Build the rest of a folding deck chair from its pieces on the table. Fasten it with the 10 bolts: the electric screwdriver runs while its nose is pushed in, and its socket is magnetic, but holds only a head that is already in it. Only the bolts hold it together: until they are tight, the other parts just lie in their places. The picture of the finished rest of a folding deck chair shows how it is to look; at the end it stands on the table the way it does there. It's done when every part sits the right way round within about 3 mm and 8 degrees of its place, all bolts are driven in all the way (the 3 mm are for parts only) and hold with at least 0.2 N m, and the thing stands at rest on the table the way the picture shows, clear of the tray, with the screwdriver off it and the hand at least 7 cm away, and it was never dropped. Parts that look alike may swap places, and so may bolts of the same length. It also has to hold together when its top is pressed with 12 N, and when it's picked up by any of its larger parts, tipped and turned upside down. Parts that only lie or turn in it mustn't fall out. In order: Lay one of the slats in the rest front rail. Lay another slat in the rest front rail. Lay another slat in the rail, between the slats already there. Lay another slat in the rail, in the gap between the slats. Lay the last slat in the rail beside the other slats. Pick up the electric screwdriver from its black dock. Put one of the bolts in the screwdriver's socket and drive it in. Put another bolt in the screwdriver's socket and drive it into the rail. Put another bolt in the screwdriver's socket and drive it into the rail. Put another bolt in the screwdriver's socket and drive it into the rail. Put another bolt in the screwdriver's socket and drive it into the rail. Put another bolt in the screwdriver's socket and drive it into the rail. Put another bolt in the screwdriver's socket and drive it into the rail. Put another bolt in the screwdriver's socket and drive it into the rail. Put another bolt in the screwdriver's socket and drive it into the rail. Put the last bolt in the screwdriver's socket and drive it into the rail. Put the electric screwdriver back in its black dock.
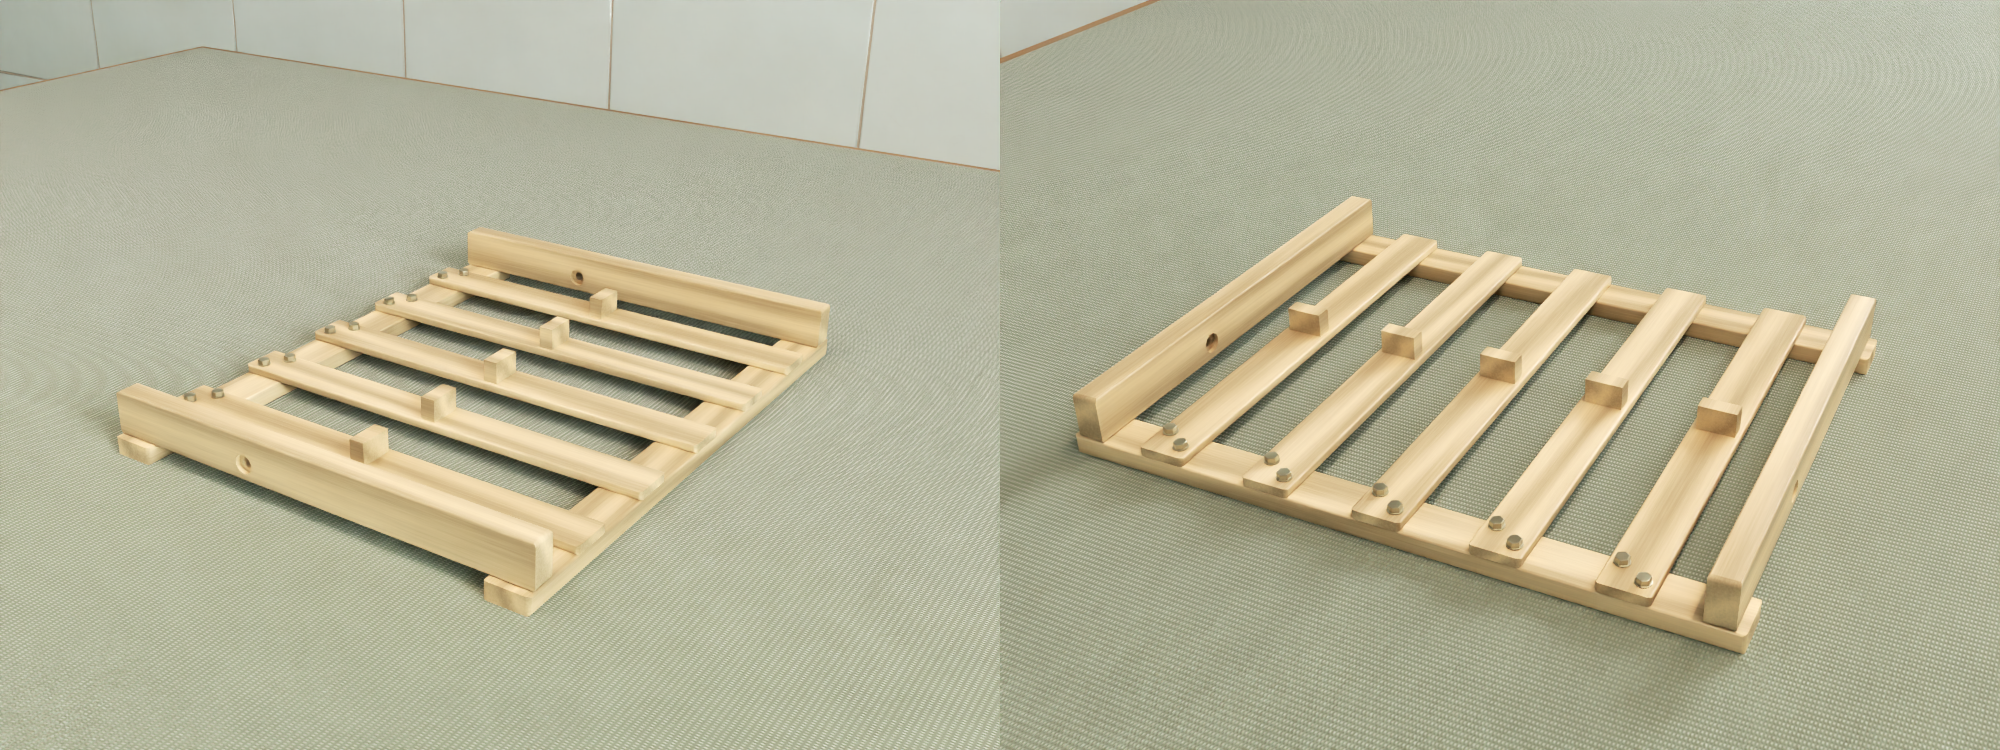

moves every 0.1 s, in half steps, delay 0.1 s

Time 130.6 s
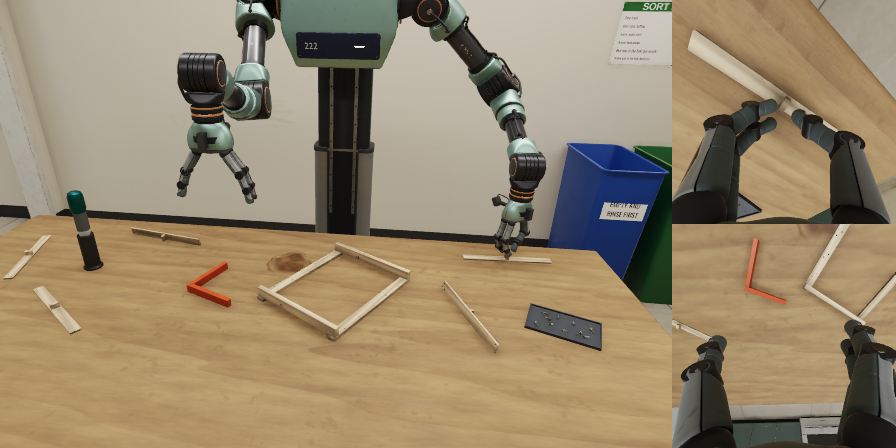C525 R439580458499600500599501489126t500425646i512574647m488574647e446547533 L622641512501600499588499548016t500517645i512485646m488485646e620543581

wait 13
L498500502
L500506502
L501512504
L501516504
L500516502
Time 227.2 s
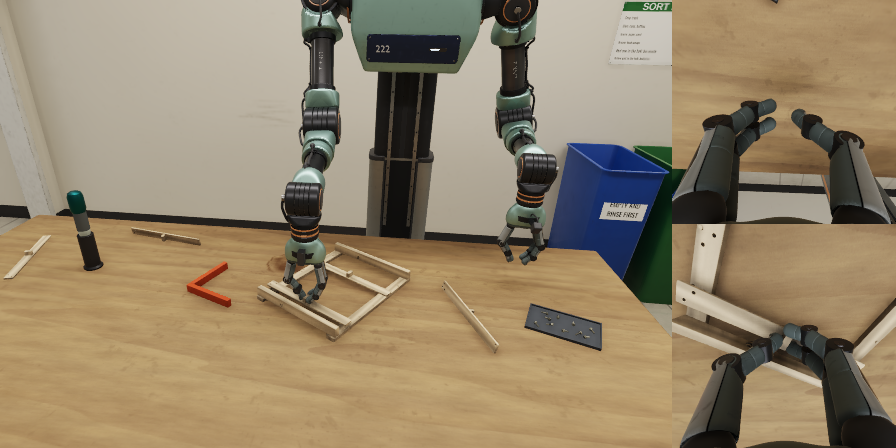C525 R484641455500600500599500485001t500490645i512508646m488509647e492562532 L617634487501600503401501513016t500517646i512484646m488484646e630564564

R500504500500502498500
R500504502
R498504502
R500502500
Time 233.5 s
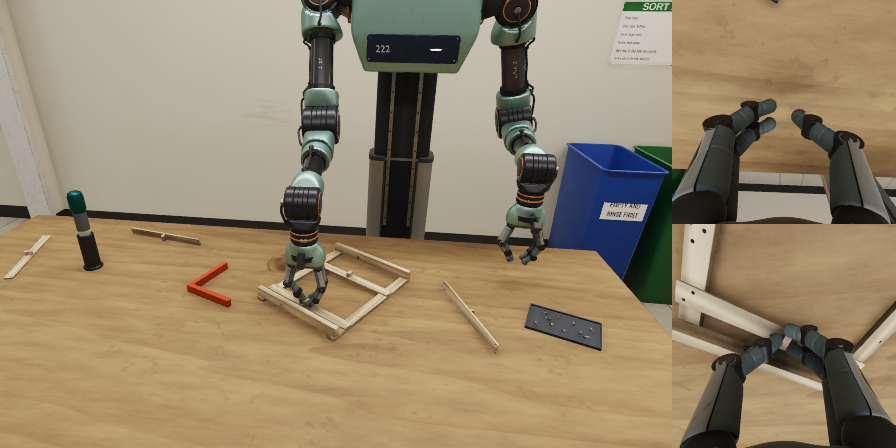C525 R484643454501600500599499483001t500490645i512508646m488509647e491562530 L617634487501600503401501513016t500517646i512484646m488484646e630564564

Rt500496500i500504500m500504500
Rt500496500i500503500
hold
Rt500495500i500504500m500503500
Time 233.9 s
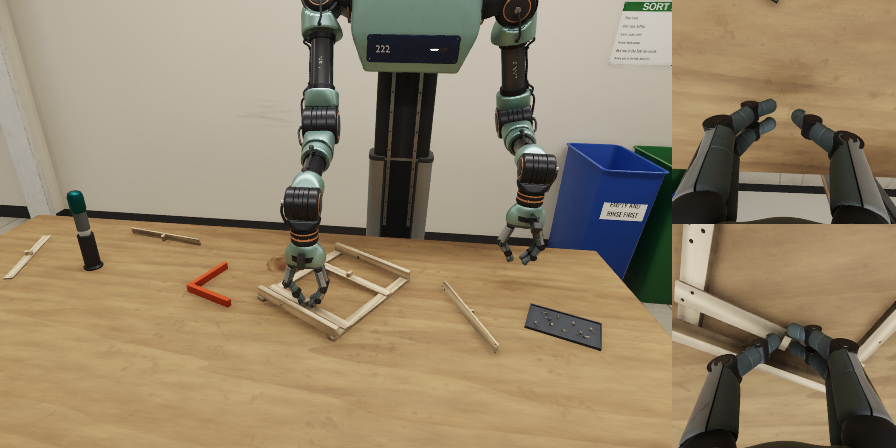C525 R485643454501600500599499483009t500486645i512512646m488513647e491562530 L617634487501600503401501513016t500517646i512484646m488484646e630564564

Rt500495501
R498494502
R498484502t500497501
R495474507500504500500t500500501
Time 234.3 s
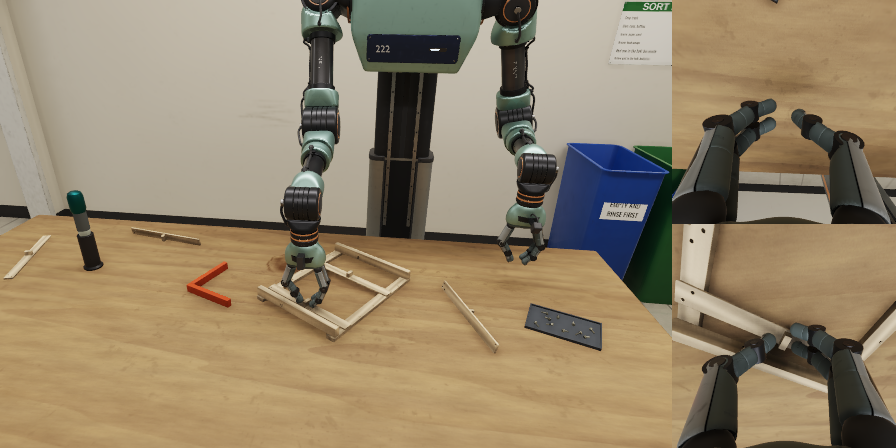C525 R484643454501600500599499483016t500482645i512515646m488516647e491562530 L617634487501600503401501513016t500517646i512484646m488484646e630564564

R484464513500518500500t500502500
R470464525502536502500t500497499i500506500m500506500
R450472540504556501500t500489499i500512500m500512500
R435480551507572503500
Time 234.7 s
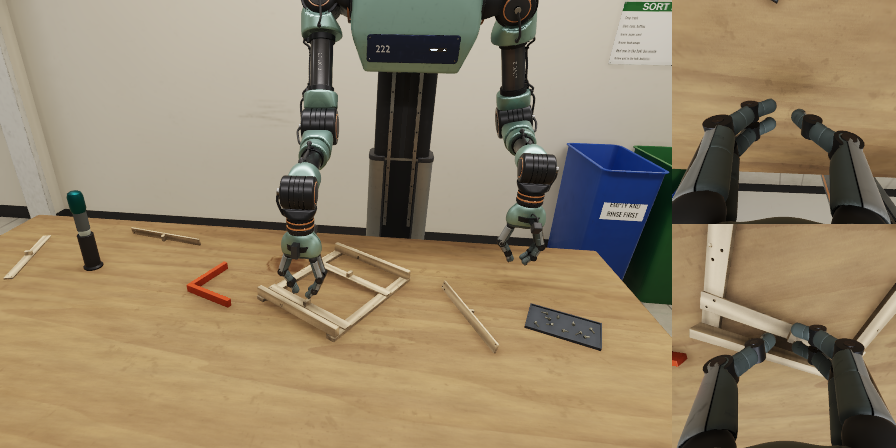C525 R482638456501600500597499475017t500482646i512516646m488516647e490563534 L617634487501600503401501513016t500517646i512484646m488484646e630564564

R428490558507580503500t500493500
R426494558507584503500
R425498561505586505500
R424496559505584505500
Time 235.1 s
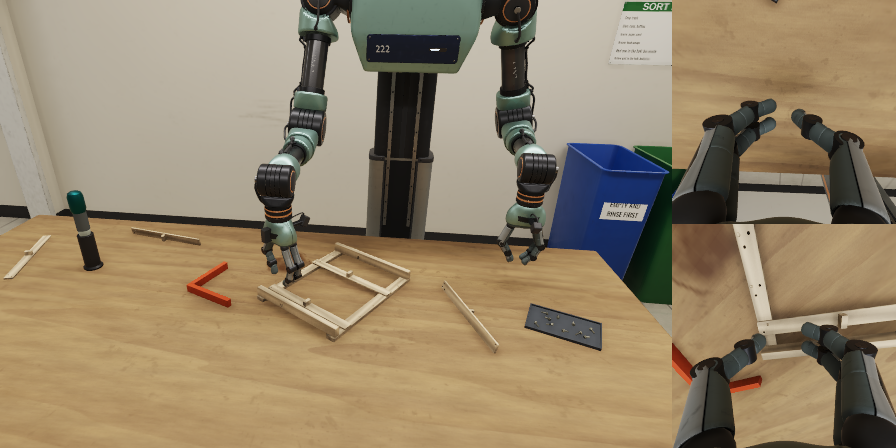C525 R469635467500600504572503431039t500471645i512527647m488527647e480565544 L617634487501600503401501513016t500517646i512484646m488484646e630564564

R425498561505584505500
R421498561505586507500
R423500561506588509500
R424500559506588509500
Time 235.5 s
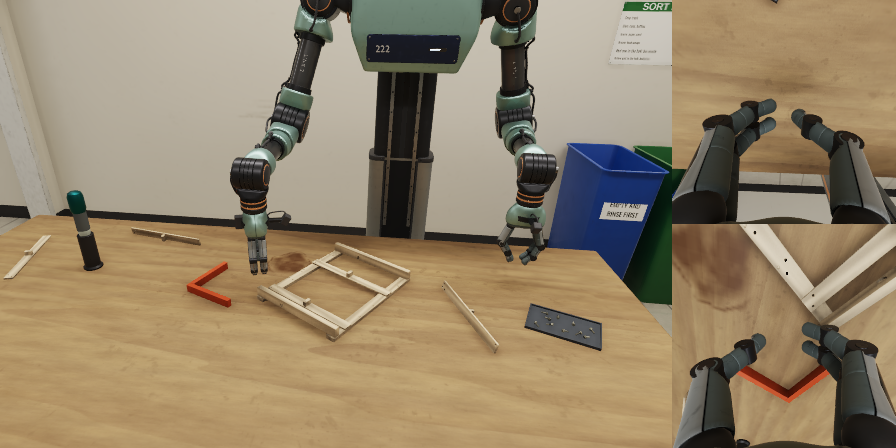C525 R452634480499600508513508401040t500471645i512528647m488528647e467564553 L617634487501600503401501513016t500517646i512484646m488484646e630564564

R424500559504586510500
R426500558504584510500
R427498560504586512500
R428498558504584512500
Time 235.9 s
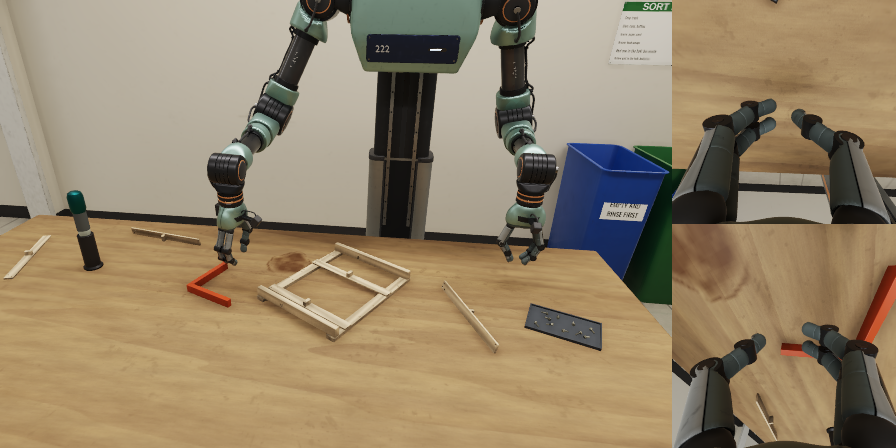C525 R438635491498599511460509409040t500471645i512528647m488528647e455560561 L617634487501600503401501513016t500517646i512484646m488484646e630564564

R428500558502584514500
R427500560502584514500
R423500563502586514500
R421498563503586516500
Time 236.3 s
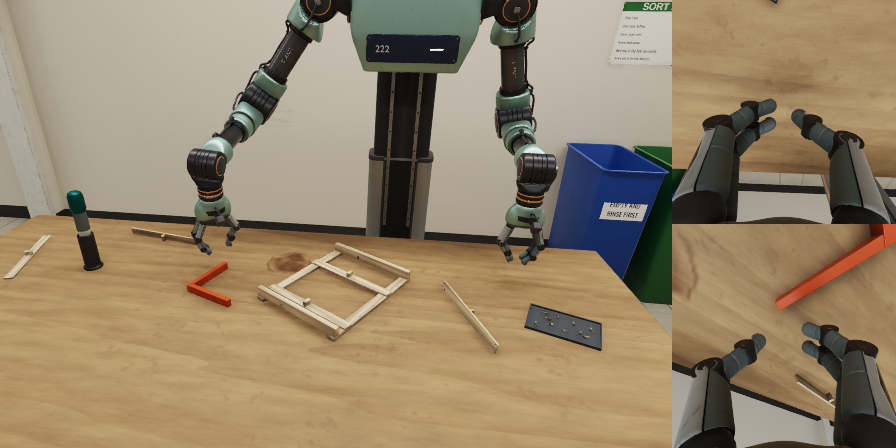C525 R421635504497599515411504454040t500471645i512528647m488528647e444553568 L617634487501600503401501513016t500517646i512484646m488484646e630564564

R425498561503584516500
R428498558503584516500
R428498558503584518500
R426498558503584520500
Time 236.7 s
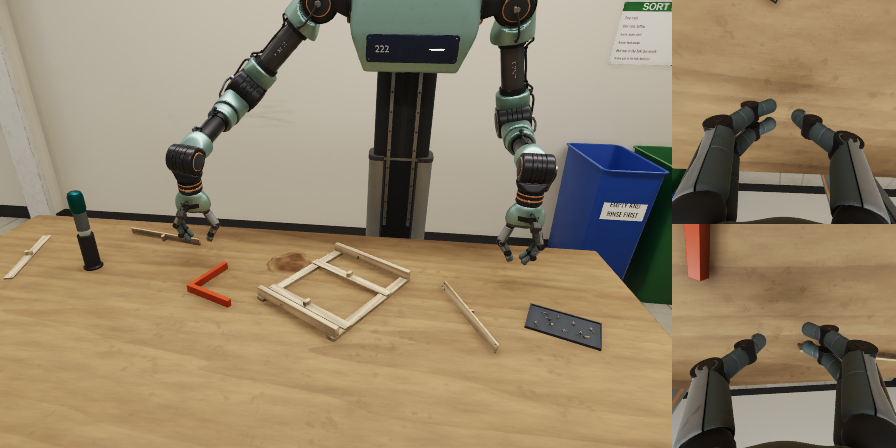C525 R405635516497598518401494514040t500471645i512528647m488528647e435545573 L617634487501600503401501513016t500517646i512484646m488484646e630564564

R424498559501582520500
R424498559501584520500
R426498558501584520500
R430500556501580522500
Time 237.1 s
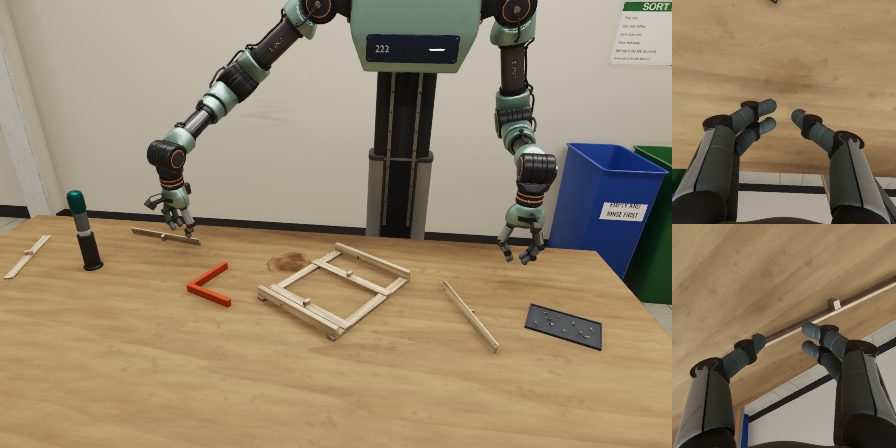C525 R389635528496597522428482567040t500471645i512528647m488528647e430539573 L617634487501600503401501513016t500517646i512484646m488484646e630564564

R439504550501568520500
R452508542501554516500
R474510524500534510500
R488510512501516506500
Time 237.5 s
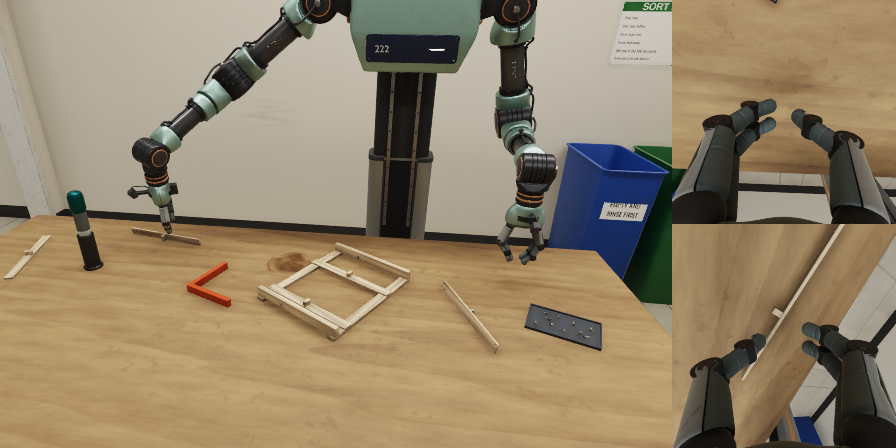C525 R376636538495597525471475592040t500471645i512528647m488528647e429538570 L617634487501600503401501513016t500517646i512484646m488484646e630564564

R499504504500504502500
hold
hold
hold
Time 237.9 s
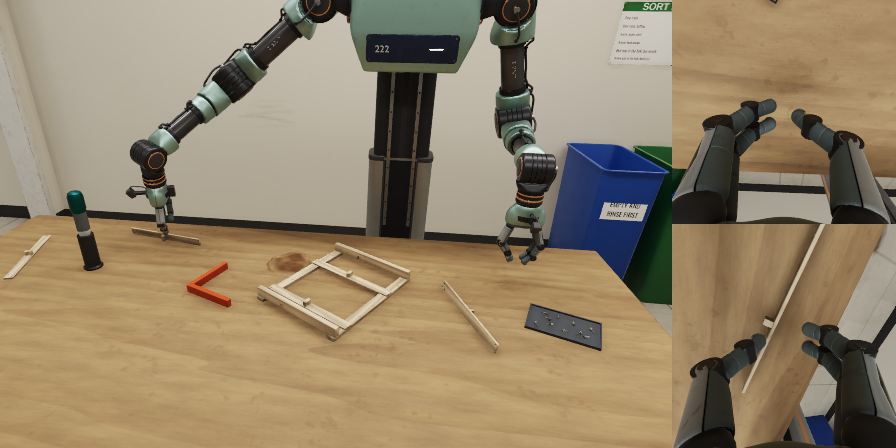C525 R375638540495597525478474594040t500471645i512528647m488528647e429539569 L617634487501600503401501513016t500517646i512484646m488484646e630564564

hold
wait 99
R502502502
R502506502
R502514502
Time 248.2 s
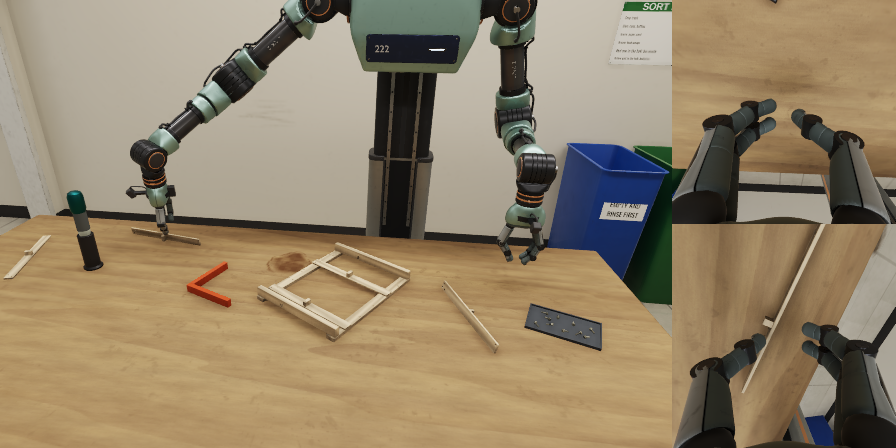C525 R375638540495597525478474594040t500471645i512528647m488528647e429539568 L617634487501600503401501513016t500517646i512484646m488484646e630564564

R502522500
R504524501
R503516504
R503508508
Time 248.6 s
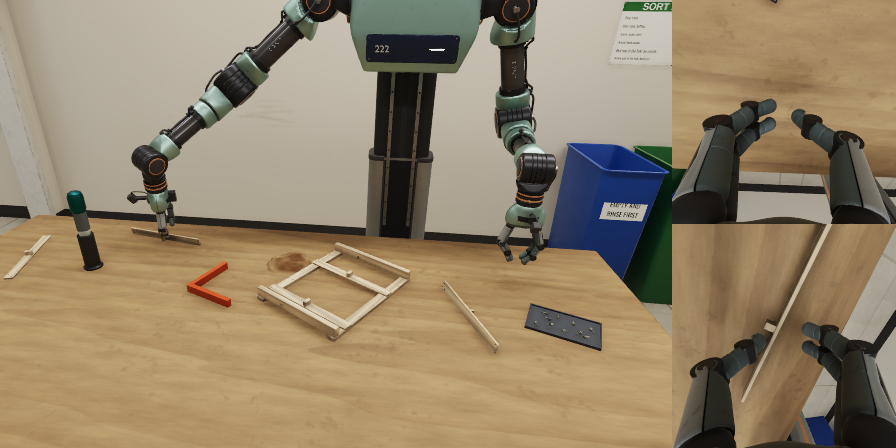C525 R375642540495597525478474594040t500471645i512528647m488528647e431542564 L617634487501600503401501513016t500517646i512484646m488484646e630564564

R504500510
R506496511
R504492514
R504492514
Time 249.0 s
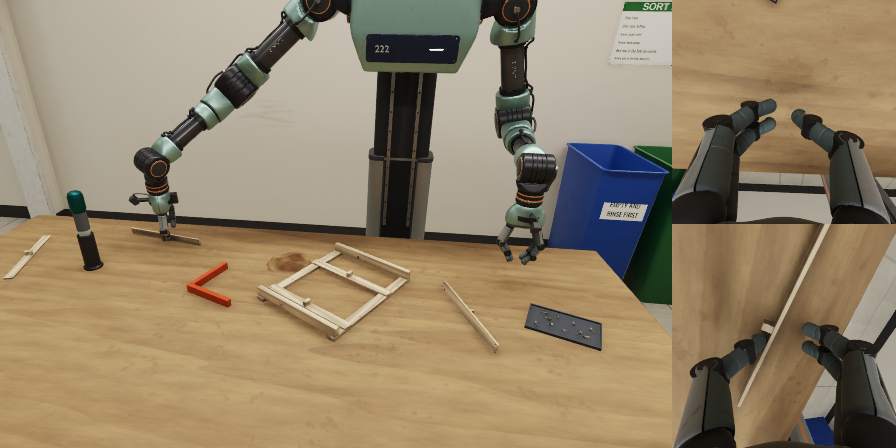C525 R375644541495597525478474594040t500471645i512528647m488528647e431542565 L617634487501600503401501513016t500517646i512484646m488484646e630564564

R506490511
R506488509
R503484508498496500500t500501500i500499500m500499500
R499484506491484497500t500505500i500495500m500495500
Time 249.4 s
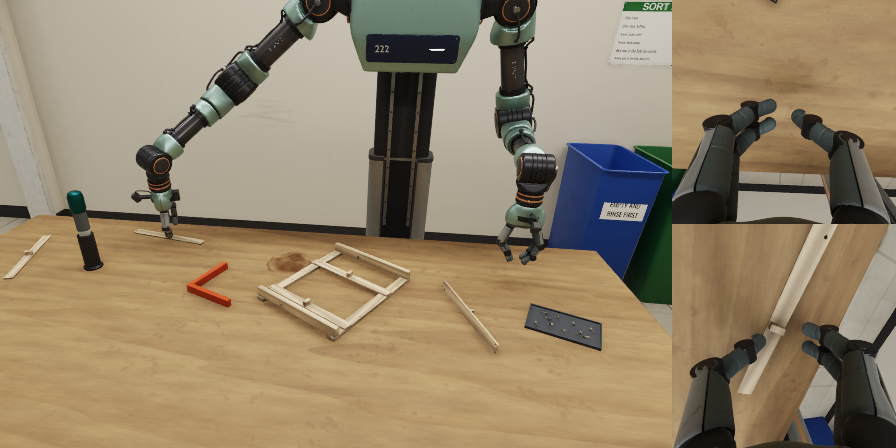C525 R376642543495597525478474594040t500471645i512528647m488528647e430540569 L617634487501600503401501513016t500517646i512484646m488484646e630564564

R500488502485470492500i500494500m500494500
R498494502478458489500t500508500i500493500m500492500
R498500500471448486500t500506499i500495499m500495499
R496502501474452488500t500515495i500489496m500489496
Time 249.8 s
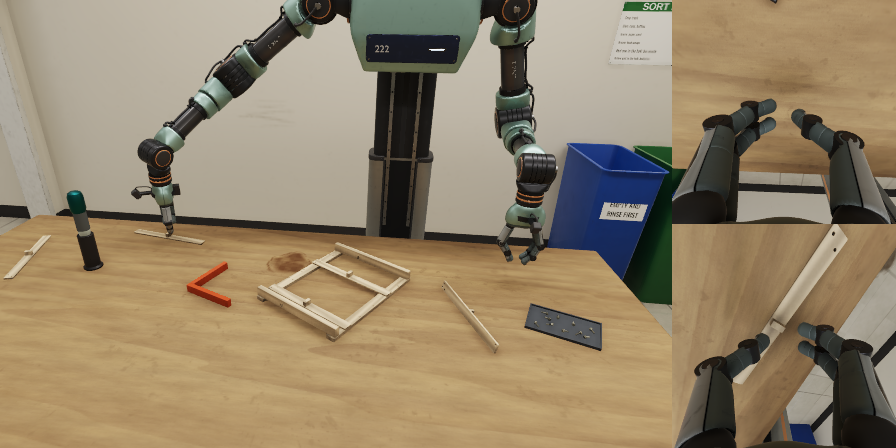C525 R376640544495599515459484590029t500476645i512522647m488522647e428536576 L617634487501600503401501513016t500517646i512484646m488484646e630564564

R496502499481464493500t500522491i500483494m500483494
R498500498489480496500t500519491i500484494m500484494
Rt500512495i500489497m500488497
Rt500486507i500509505m500509505
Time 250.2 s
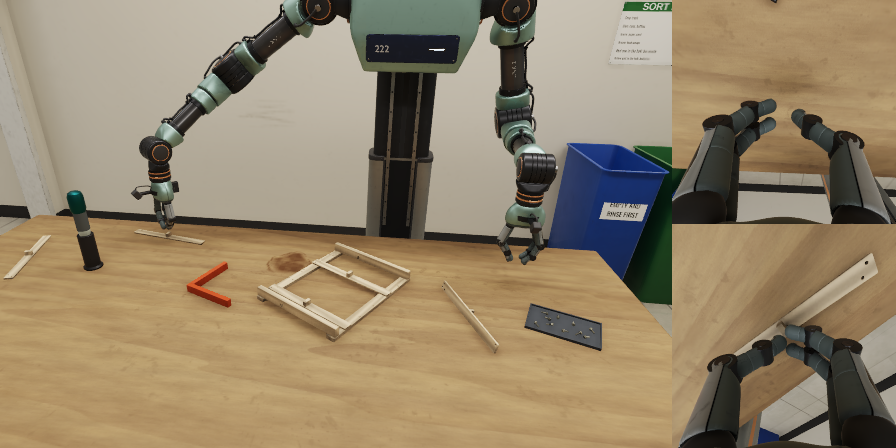C525 R375641543499600500436499577000t500497638i512507641m488507642e427534578 L617634487501600503401501513016t500517646i512484646m488484646e630564564

hold
R502498502t500487506
hold
hold
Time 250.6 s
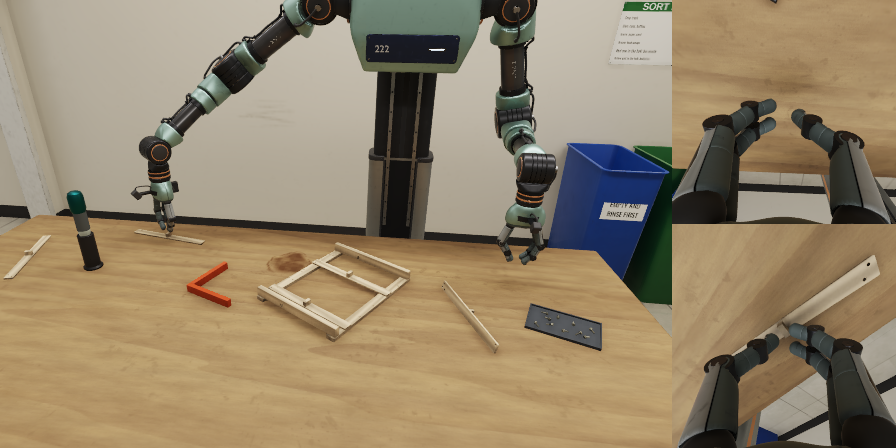C525 R375641543500600500436500577010t500486644i512513646m488513646e427534578 L617634487501600503401501513016t500517646i512484646m488484646e630564564

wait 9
R502500502
R502504502
R502510502
R502516500
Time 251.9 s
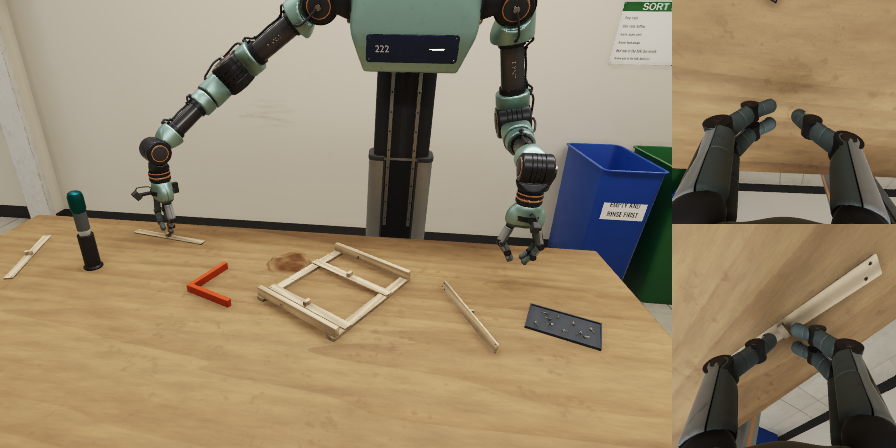C525 R375642543500600500436500577015t500483645i512515646m488516646e427534578 L617634487501600503401501513016t500517646i512484646m488484646e630564564

R502518500498498500500
R502514500
R502508502500500500500
hold
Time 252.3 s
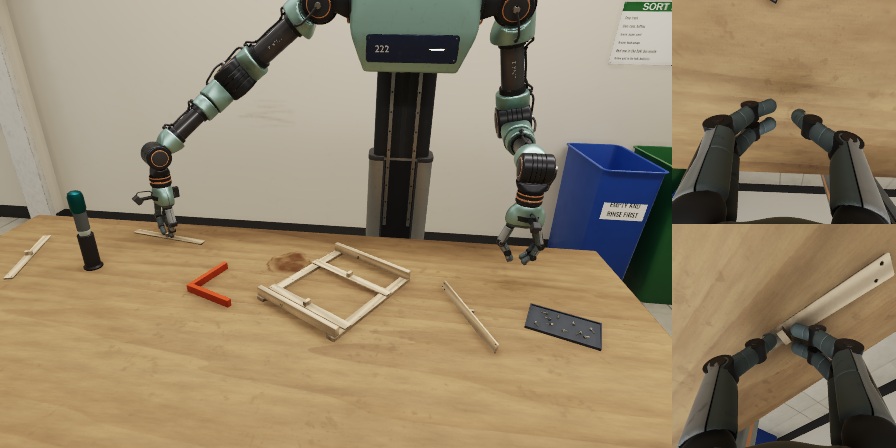C525 R375645543500600499435501576015t500483645i512516646m488516646e429538575 L617634487501600503401501513016t500517646i512484646m488484646e630564564

hold
Rt500501500i500499500m500499500
Rt500504500i500496500m500495500
hold
Rt500504500i500496500m500495500
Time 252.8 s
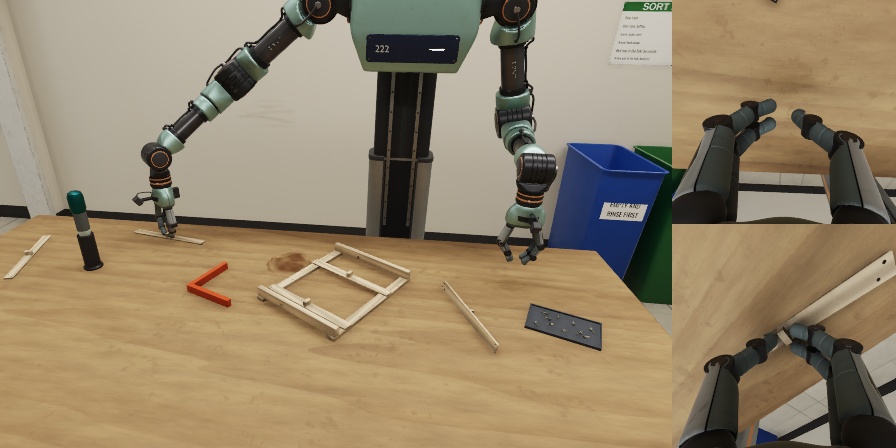C525 R375646543500600500436500577011t500485645i512514646m488513647e429538574 L617634487501600503401501513016t500517646i512484646m488484646e630564564

Rt500504500i500496500m500495500
Rt500504500i500496500m500495500
Rt500504500i500496500m500495500
Rt500504500i500495500m500496500
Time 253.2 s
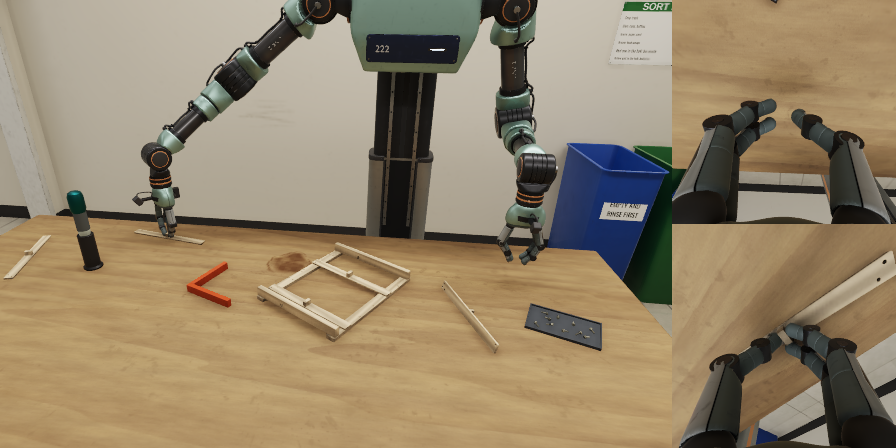C525 R375646543500600500436500577002t500489645i512509647m488507647e429538574 L617634487501600503401501513016t500517646i512484646m488484646e630564564

Rt500502499i500499499m500499499
R502498502t500505498i500497498m500497498
hold
Rt500505498i500495499m500496499
R500496500i500495498
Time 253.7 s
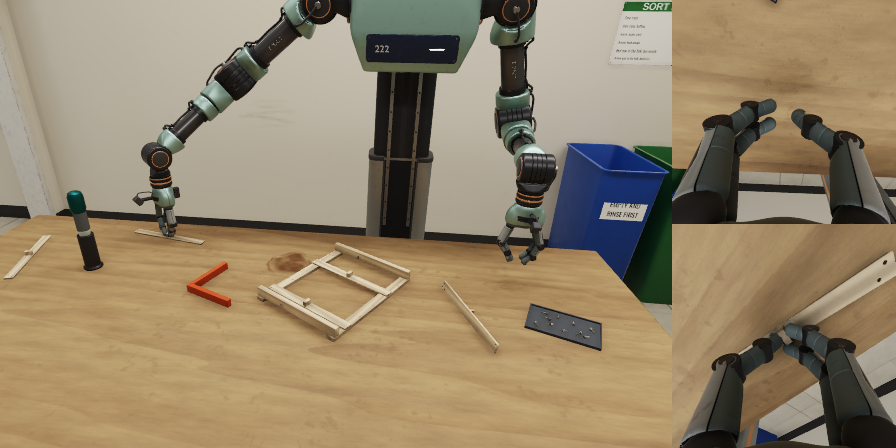C525 R375646543500600500436500577000t500491645i512509646m488506646e429538574 L617634487501600503401501513016t500517646i512484646m488484646e630564564

Rm500497499
Rt500505498i500495498
hold
hold
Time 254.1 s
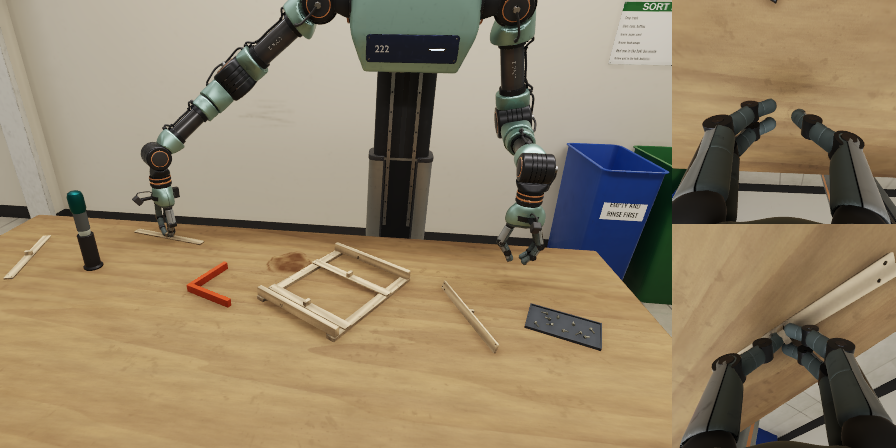C525 R375645543500600500436500577000t500491645i512508646m488505646e429538574 L617634487501600503401501513016t500517646i512484646m488484646e630564564

Rm500499500
hold
hold
hold
hold
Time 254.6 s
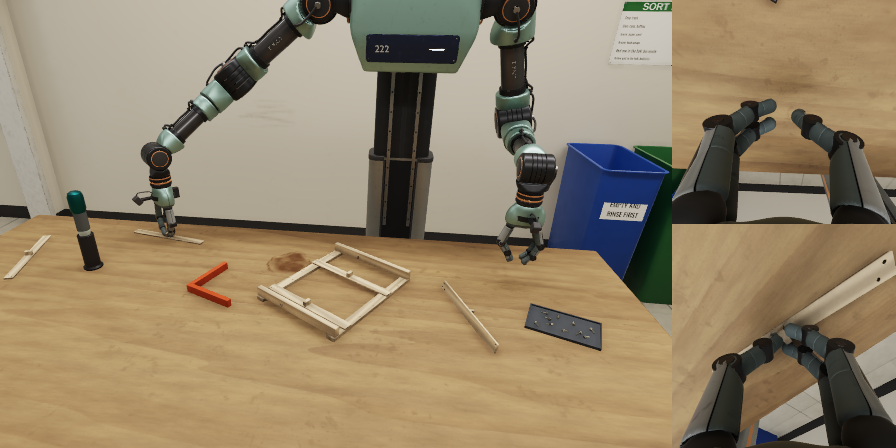C525 R375645543500600500436500577000t500491645i512509646m488505646e429538574 L617634487501600503401501513016t500517646i512484646m488484646e630564564

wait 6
R502494502
R502488502
R500476502
R502462500
R502456500
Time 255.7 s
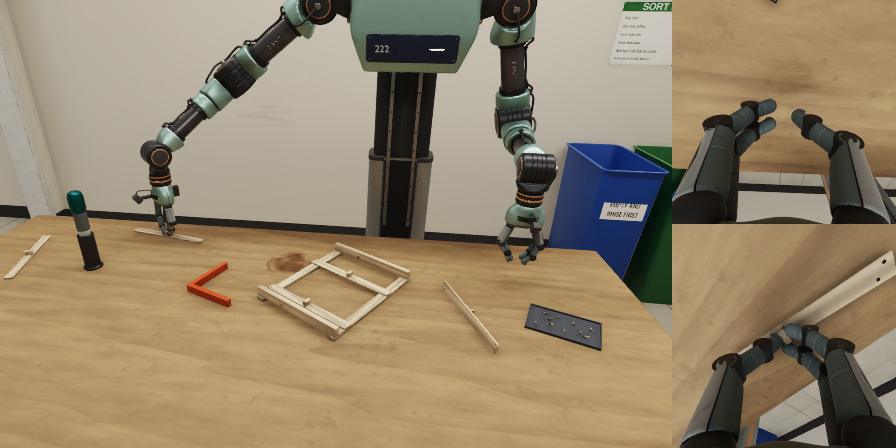C525 R375644543500600500436500577000t500491645i512509646m488505646e428536576 L617634487501600503401501513016t500517646i512484646m488484646e630564564

R502462500
R502474500i500494498
R502486500
hold
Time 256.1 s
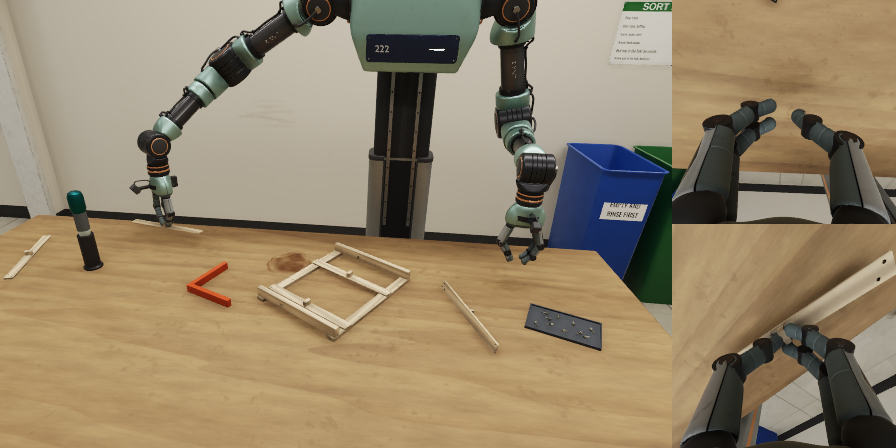C525 R375636543500600500436500577000t500491645i512509646m488505646e424529581 L617634487501600503401501513016t500517646i512484646m488484646e630564564

hold
hold
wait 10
Rm500499500 B500504500
B500515500
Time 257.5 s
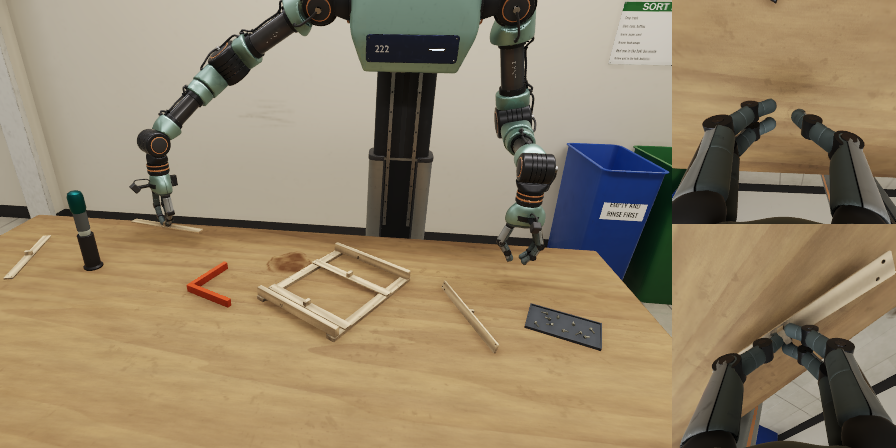C525 R375636543500600500436500577000t500491645i512508647m488505646e424528581 L617634487501600503401501513016t500517646i512484646m488484646e630564564

B500529500
B500536500
B500531500
B500517500
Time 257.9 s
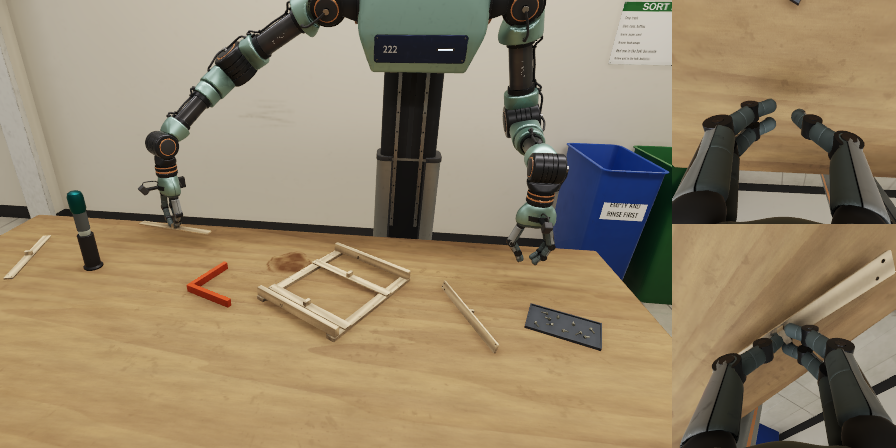C525 R384637542500600500436501577000t500491645i512508647m488505647e433528581 L626633486501600503401501513016t500517646i512484646m488484646e639564563

hold
hold
hold
hold
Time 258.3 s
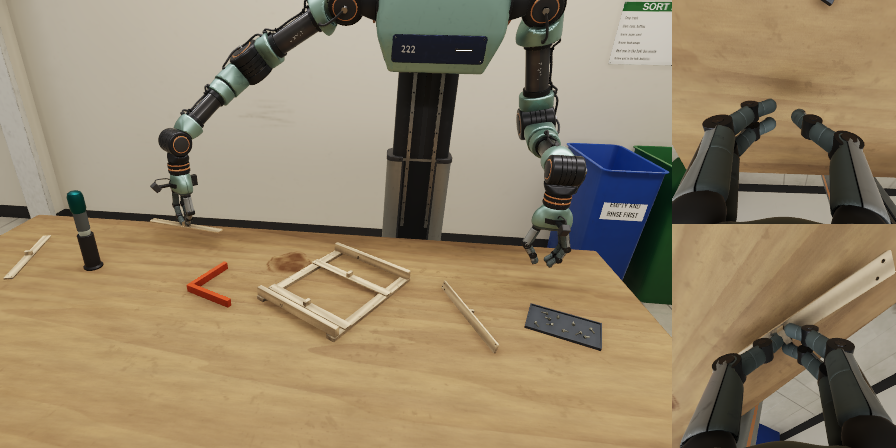C525 R390635541499600500436500577000t500491645i512508647m488505647e438529579 L632634485500600503401500513016t500517646i512484646m488484646e643564562

hold
R512488500
hold
hold
